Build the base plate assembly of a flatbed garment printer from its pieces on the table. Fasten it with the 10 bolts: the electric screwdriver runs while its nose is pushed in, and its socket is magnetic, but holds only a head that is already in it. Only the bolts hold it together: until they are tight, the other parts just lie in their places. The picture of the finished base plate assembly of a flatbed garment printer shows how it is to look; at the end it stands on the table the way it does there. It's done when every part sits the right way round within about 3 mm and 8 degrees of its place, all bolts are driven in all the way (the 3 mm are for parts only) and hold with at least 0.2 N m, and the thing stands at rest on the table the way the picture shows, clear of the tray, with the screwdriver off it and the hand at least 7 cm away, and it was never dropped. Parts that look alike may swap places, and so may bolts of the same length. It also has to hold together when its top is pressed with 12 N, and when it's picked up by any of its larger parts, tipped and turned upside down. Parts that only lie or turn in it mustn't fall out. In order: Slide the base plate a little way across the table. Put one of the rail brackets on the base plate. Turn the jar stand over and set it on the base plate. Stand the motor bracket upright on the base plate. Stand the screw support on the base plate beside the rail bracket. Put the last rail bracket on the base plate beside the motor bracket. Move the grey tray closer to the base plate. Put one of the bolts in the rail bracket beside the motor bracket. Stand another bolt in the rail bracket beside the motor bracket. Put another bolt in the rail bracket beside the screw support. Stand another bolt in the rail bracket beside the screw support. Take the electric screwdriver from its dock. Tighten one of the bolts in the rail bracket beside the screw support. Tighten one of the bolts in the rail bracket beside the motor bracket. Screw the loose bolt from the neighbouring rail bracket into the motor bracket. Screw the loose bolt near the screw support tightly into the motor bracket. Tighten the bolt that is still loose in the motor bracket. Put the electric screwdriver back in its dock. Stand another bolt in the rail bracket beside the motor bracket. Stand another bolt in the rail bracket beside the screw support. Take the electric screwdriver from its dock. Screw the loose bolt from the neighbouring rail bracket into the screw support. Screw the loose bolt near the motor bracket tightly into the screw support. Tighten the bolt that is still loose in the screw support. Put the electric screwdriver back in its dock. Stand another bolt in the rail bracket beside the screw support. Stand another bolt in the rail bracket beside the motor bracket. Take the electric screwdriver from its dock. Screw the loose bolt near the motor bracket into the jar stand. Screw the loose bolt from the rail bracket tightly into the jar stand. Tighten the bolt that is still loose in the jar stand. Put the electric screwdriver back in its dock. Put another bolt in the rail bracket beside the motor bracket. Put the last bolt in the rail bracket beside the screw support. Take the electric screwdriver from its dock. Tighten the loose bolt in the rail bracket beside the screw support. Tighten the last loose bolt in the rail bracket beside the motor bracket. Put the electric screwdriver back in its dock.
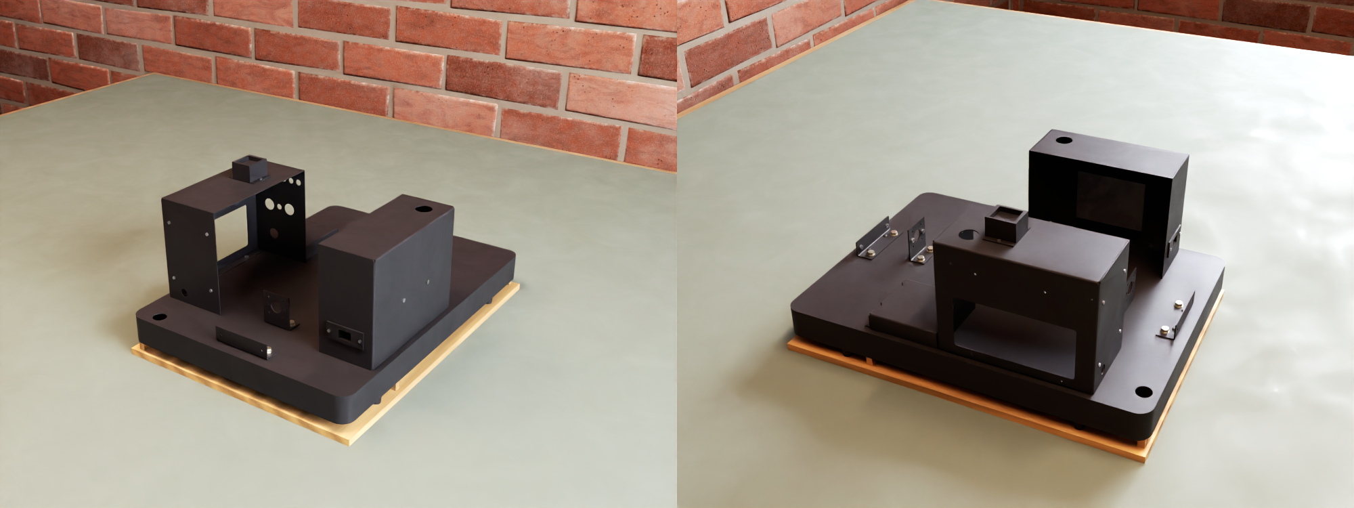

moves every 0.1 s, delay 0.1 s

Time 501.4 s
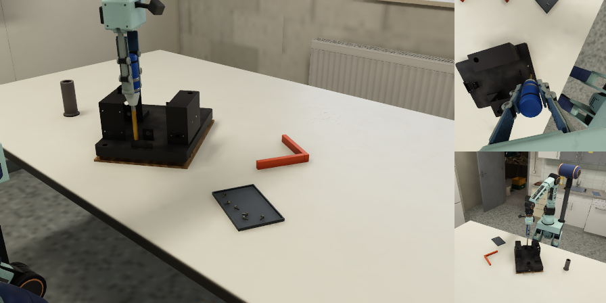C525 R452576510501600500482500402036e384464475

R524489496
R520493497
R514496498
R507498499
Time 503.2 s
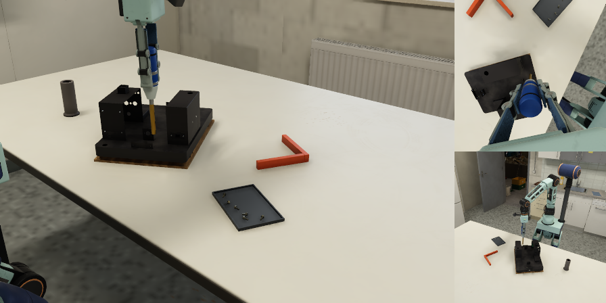C525 R460575509501600500482500402036e387466479

R496511501
R497509500
R499506499
R500503499
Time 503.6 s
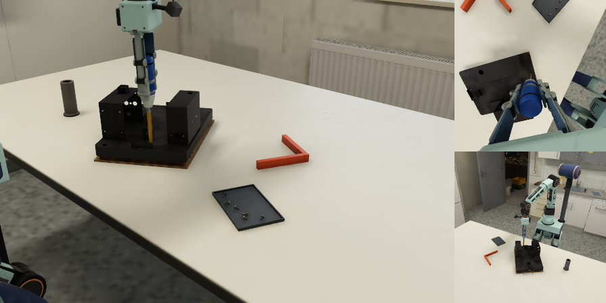C525 R459579509500600500482500402036e388467480

hold
R500499500
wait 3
R500499500
hold
hold
R500501500
R500503500e499506500
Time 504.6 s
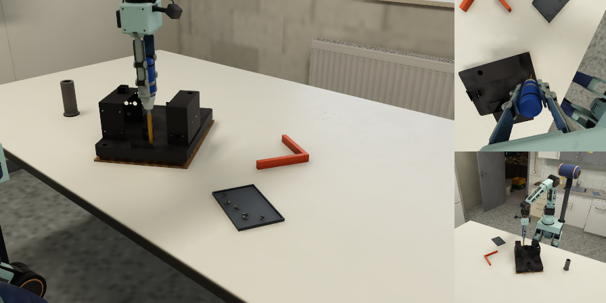C525 R459580509500600500482500402036e388467480

R500504500
hold
hold
hold
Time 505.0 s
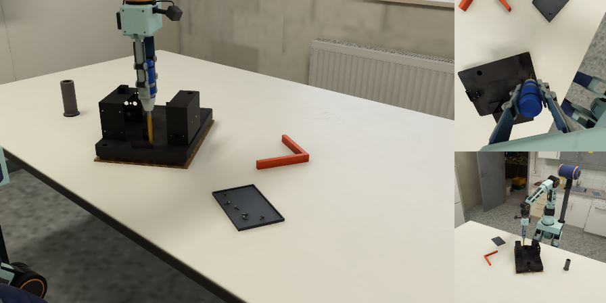C525 R459581509500600500482500402036e388468480

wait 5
R500499500
R499498500
R499498499
hold
hold
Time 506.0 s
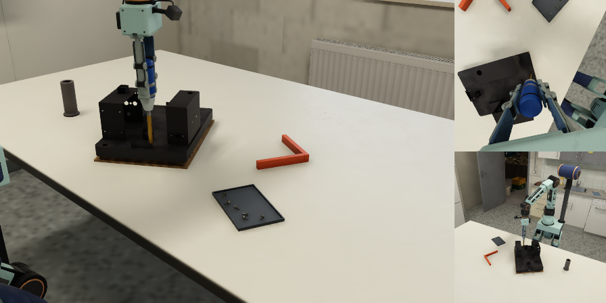C525 R459580508501600500482500402036e387468480

R500500500
R500502500
R500502500
R500502500
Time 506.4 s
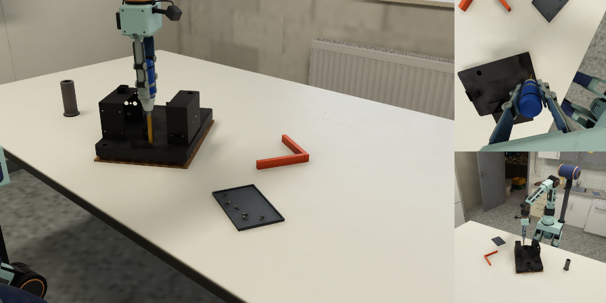C525 R459580508500600500482500402036e388468480

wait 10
R500503500
hold
R500503500
hold
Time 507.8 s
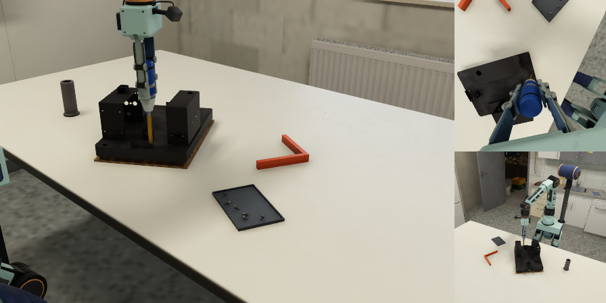C525 R459581508500600500482500402036e388468481

hold
R500502500
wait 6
R500501500
R500500500
R500500500500493500500
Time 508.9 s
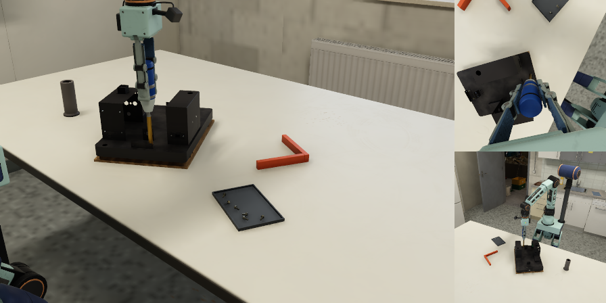C525 R459581509500600500482500402036e388468480

R500500500500475500500
R500500500500460500500
R500500500500455500500
R500500500500455500500
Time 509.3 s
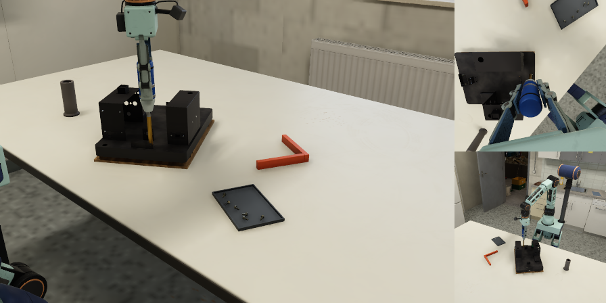C525 R459581509500600500525500403036e389468478

R500500500500455500500
R500500501500454500500
R500500501499454500500
R500500501500455500500
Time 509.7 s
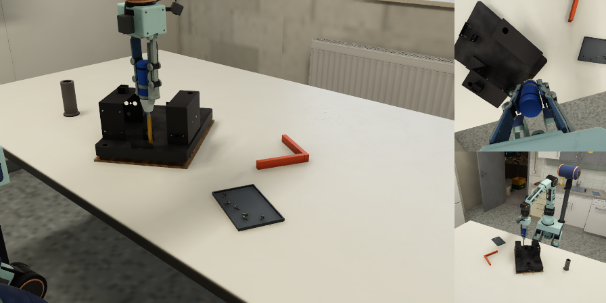C525 R459581509500600500581500442036e390467476

R499500500500455500500
R499500500500454500500
R499500500500454500500
R500501500500454500500
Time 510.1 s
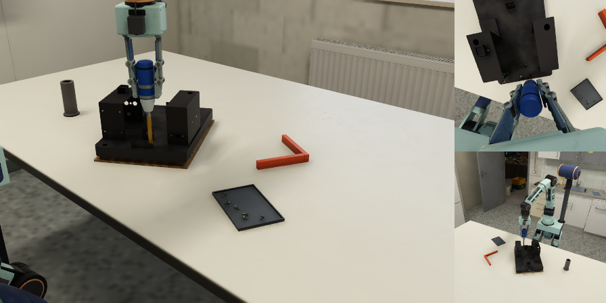C525 R459581509500600500599500516036e391467474

R500501500500455500500
R500501500500455500500e500502499
R500501499500455500500
R500501499500454499500
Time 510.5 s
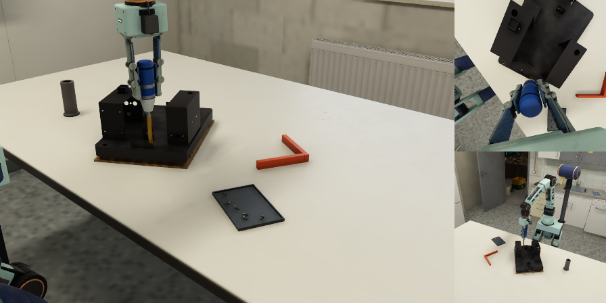C525 R459581509500600500572500570036e392468473

R500501499500455499500
R500501500500461500500
R500501500499478500500
R500501500
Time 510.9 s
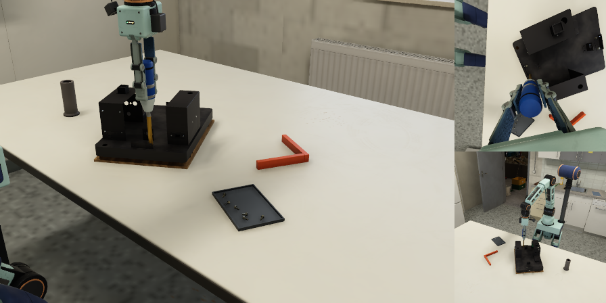C525 R459581509500600500520500598036e392467471

hold
hold
hold
R500496500e499496501
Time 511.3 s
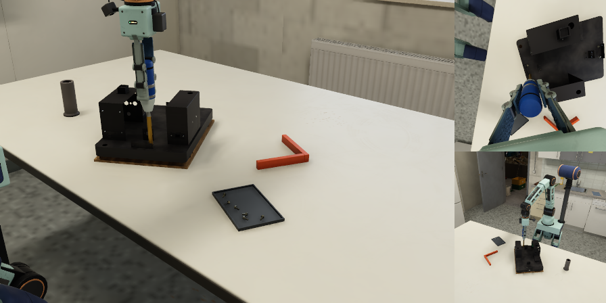C525 R458581509500600500518500598036e392467471

R500489500e499488501
R500483500e500483501
R501484500e500484500
R501491500
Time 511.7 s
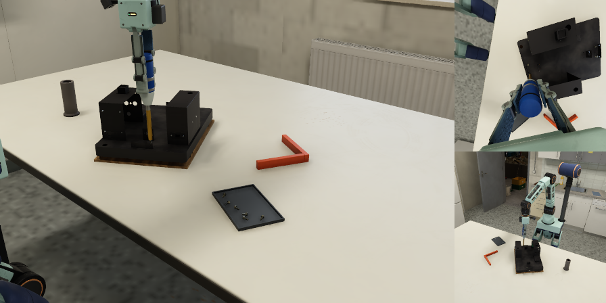C525 R459576509500600499518500598036e392462472

R500497500
hold
hold
hold
hold
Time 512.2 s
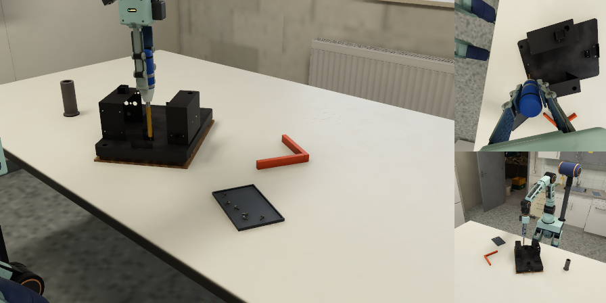C525 R459575509500600499518501598036e392461472

hold
R500497500
R500494501500501500500
R500491502500504500500
R499489503500510500500
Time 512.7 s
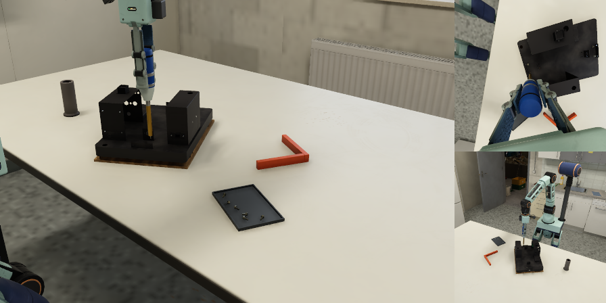C525 R459573509500600499521501598036e392461471

R498489504500517500500
R498491505500525500500
R498494506500530500500
R498497507500534500500
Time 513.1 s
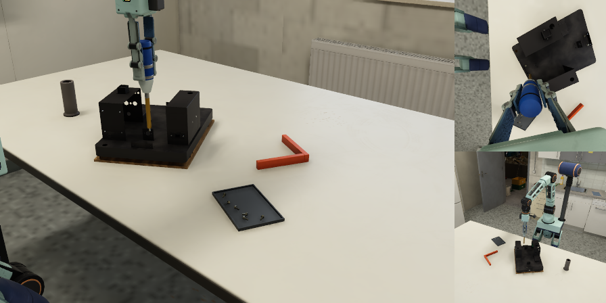C525 R458570511500600500553500585036e390461471

R498499507500536500500
R499499507500536500500
R500499507500536500500
R500499506500537500500
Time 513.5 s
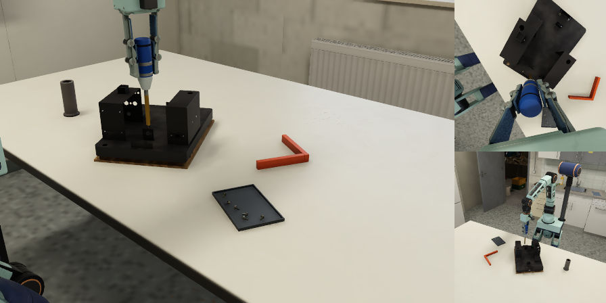C525 R457569514500600500586500551036e390461473

R499499506500537500500
R499499506500536499500
R499499506500536500500
R499500506500537500500
